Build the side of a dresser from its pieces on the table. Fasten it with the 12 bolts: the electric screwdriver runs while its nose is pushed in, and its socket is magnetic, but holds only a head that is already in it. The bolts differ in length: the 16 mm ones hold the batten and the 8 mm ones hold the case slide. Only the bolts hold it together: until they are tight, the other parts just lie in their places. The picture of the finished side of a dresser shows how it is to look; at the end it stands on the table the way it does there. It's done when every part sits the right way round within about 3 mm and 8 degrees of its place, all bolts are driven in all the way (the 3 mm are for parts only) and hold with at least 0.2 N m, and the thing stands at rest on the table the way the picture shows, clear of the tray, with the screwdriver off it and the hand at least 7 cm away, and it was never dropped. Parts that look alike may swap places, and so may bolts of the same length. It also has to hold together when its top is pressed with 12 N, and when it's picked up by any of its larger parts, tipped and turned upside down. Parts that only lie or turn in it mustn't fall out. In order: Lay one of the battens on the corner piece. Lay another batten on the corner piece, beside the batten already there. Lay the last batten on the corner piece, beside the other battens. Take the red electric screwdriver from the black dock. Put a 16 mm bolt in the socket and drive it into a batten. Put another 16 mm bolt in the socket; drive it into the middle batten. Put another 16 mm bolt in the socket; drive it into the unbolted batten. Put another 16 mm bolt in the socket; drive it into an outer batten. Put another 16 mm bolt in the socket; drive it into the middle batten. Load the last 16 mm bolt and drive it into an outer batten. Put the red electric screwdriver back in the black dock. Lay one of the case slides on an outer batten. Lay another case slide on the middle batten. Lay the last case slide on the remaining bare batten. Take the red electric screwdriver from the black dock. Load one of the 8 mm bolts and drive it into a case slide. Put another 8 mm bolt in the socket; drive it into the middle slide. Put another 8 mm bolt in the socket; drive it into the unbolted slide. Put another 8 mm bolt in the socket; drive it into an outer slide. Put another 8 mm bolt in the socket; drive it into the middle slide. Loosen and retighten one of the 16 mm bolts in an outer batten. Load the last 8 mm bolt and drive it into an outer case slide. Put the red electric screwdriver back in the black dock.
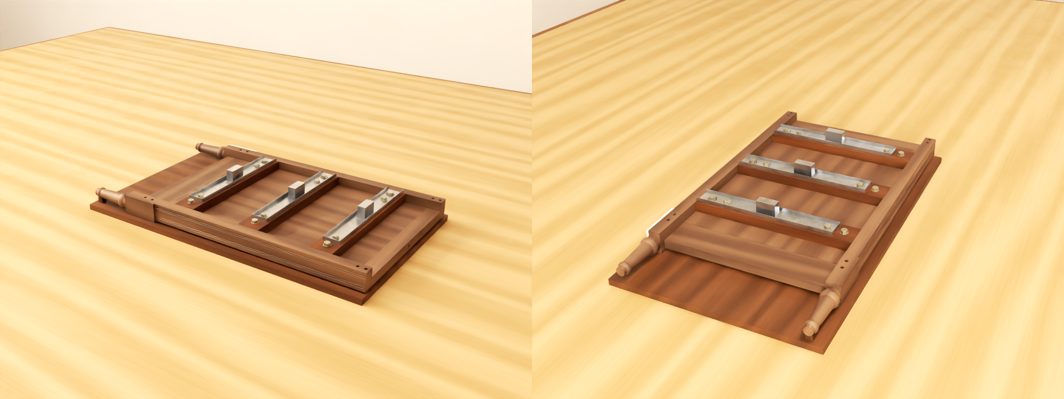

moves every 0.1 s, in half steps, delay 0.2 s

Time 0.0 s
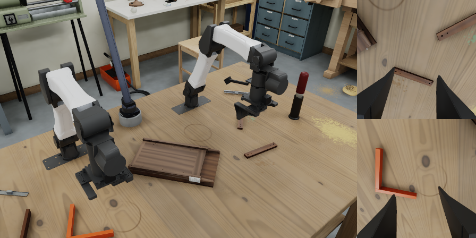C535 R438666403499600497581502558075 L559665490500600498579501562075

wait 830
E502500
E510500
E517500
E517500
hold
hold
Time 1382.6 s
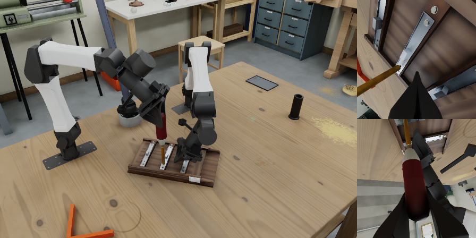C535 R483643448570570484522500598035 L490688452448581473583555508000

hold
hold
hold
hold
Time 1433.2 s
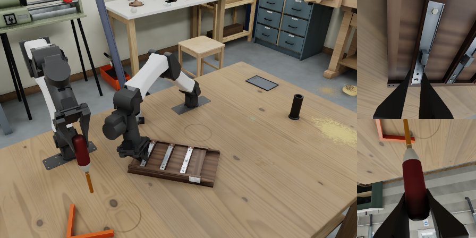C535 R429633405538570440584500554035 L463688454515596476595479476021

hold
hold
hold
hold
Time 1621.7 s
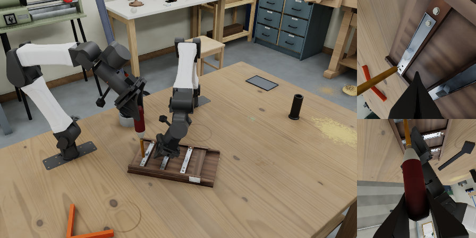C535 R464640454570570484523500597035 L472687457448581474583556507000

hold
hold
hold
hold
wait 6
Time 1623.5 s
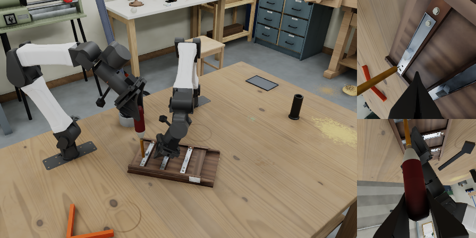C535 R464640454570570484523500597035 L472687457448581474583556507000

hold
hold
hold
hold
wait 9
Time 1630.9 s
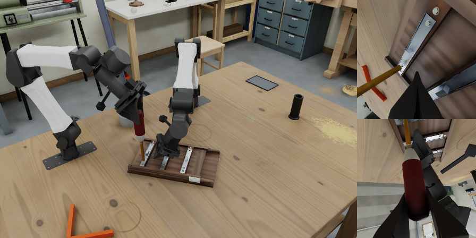C535 R464643453570570484523500597035 L472687457448581474583556507000

hold
hold
hold
hold
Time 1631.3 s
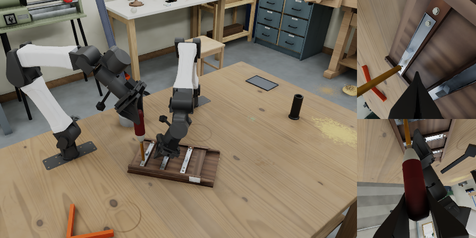C535 R464643453570570484523500597035 L472687457448581474583556507000

hold
hold
hold
hold
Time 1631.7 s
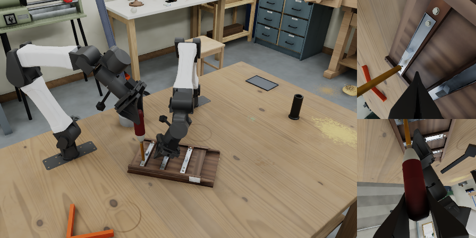C535 R464643453570570484523500597035 L472687457448581474583556507000

hold
hold
hold
hold
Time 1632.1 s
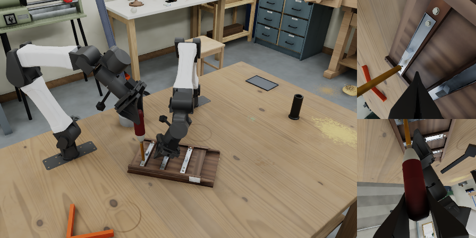C535 R464643453570570484523500597035 L472687457448581474583556507000

hold
hold
R514486497
hold
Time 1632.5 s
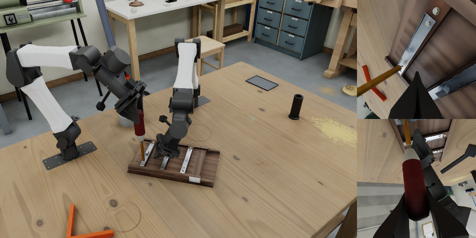C535 R464643453570570484523500597035 L472687457448581474583556507000

R514486497497500492500
R514488497
R513490498
R513492498498500493500
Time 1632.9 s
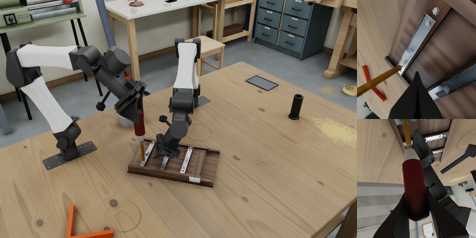C535 R464643453570570484523500597035 L472687457448581474583556507000

R511492497
R508496497499500496500
R507498498
R506498500500500497500
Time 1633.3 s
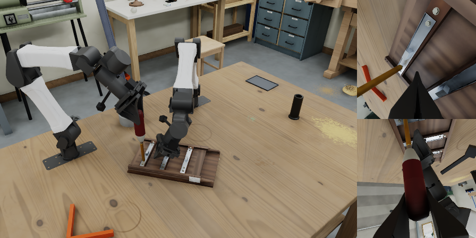C535 R464643453570570483523501597035 L472687457448581474583556507000

R506498500
hold
hold
hold
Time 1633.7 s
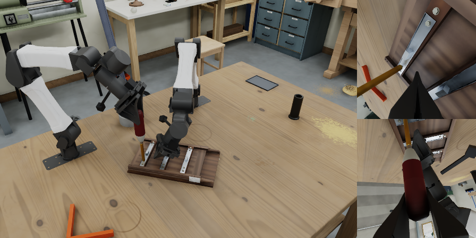C535 R464643453570569483523501597035 L472687457448581474583556507000

hold
hold
hold
hold
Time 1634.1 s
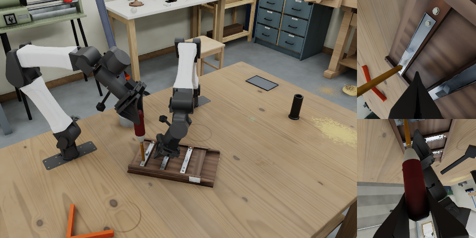C535 R464643453570569483523501597035 L472687457448581474583556507000

hold
hold
hold
hold
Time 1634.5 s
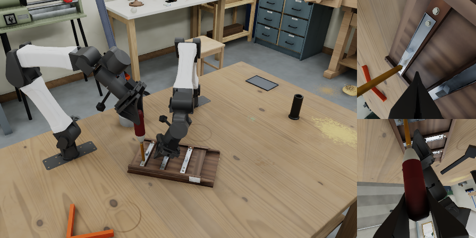C535 R464643453570569483523501597035 L472687457448581474583556507000

hold
hold
hold
hold
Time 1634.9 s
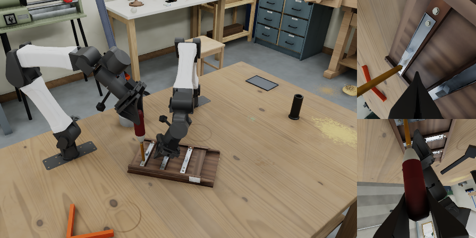C535 R464643453570569483523501597035 L472687457448581474583556507000

hold
hold
hold
hold
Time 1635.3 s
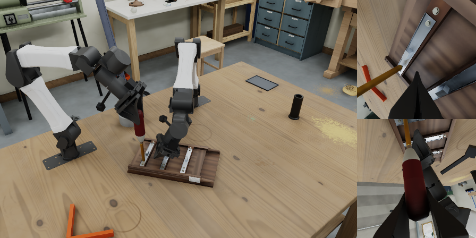C535 R464643453570569483523501597035 L472687457448581474583556507000

hold
hold
hold
hold
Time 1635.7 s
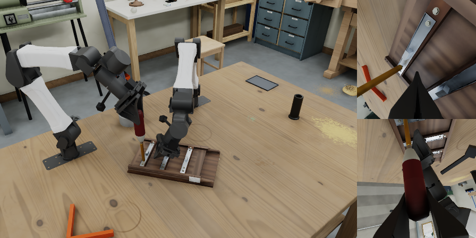C535 R464643453570569483523501597035 L472687457448581474583556507000

hold
hold
hold
hold
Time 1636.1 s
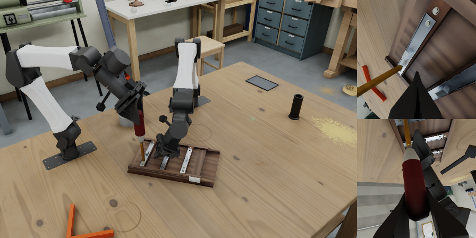C535 R464643453570569483523501597035 L472687457448581474583556507000

hold
hold
hold
hold
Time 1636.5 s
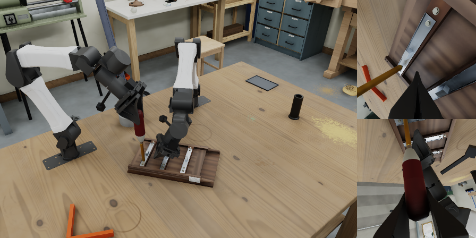C535 R464643453570569483523501597035 L472687457448581474583556507000

hold
hold
hold
hold
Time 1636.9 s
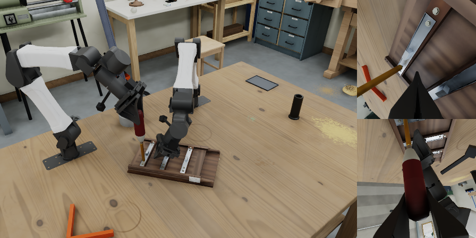C535 R464643453570569483523501597035 L472687457448581474583556507000

hold
hold
hold
hold
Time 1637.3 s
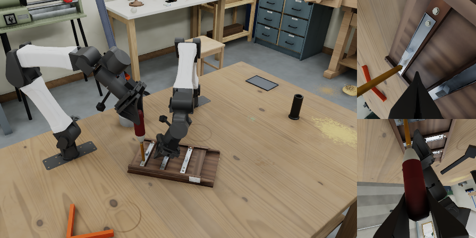C535 R464643453570569483523501597035 L472687457448581474583556507000

hold
hold
R504500499499500499500 L500502500
R503504500500500500500 L500506500500500500500
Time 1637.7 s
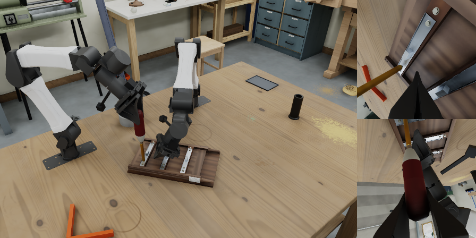C535 R464643453570569483523501597035 L472687457448581474583556507000

R500506500499500501500 L500508500500498500500
R496510501500500503500 L503510500
R493514502500500506500 L504512501
R489518503503500508500 L504510501501498499500
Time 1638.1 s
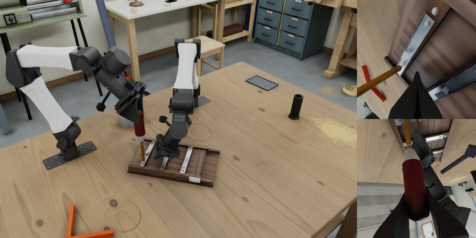C535 R464644453570569483522501597035 L472688457448581474583556507000

R486522503503500511500 L504510501
R480528506503500514500 L504510501501498496500
R477530506 L506512503501500496500
R476530505504500515500
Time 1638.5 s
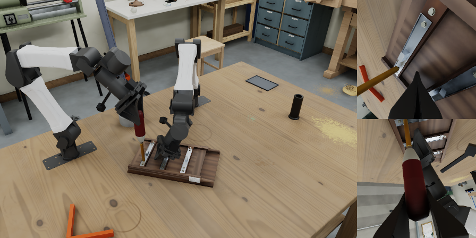C535 R464644453570569483522501597035 L472689457448581473583556508000

R476528505
R475526506
R475528506
hold
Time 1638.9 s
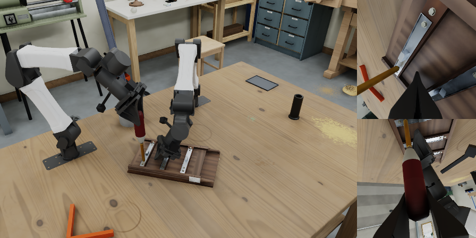C535 R464645453570569483522501598035 L472689457447581473582556509000

hold
hold
R475528506
hold
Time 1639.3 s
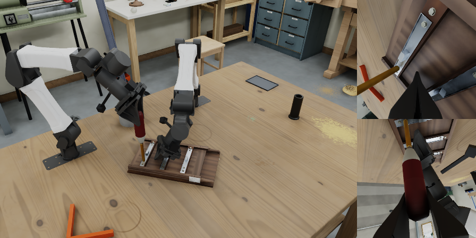C535 R464645453570569483522501598035 L472689457447581473582556509000

R475528506
hold
R475528506503500517500
hold
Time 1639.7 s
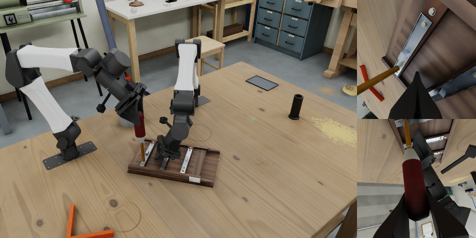C535 R464645453570569483522501597035 L472689457447581473582556509000

hold
hold
R472528506
R472530506
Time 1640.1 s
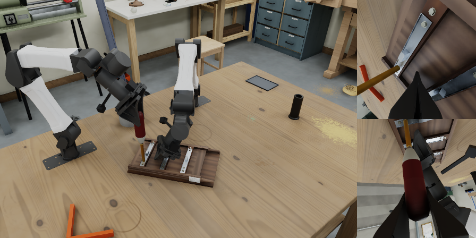C535 R464645453570569483522501597035 L472689457447581473582556509000

hold
hold
R473530505505502518500
hold
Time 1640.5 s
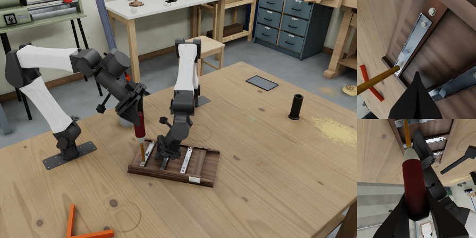C535 R464645453570569484521501598035 L472689457447581473582556509000

hold
hold
hold
hold
